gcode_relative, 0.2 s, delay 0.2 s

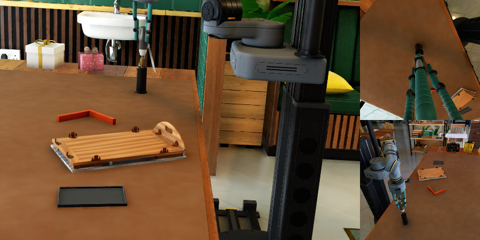R 475 -328 219, 2 -3 -100, -99 -10 -1, 37. Base. Camera 314 1855 528, 0 -96 -28, -100 -2 6

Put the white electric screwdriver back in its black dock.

G91 G1 X0.4 Y-0.4 Z-12.1 A0.0 B0.0 C0.0 S19.7
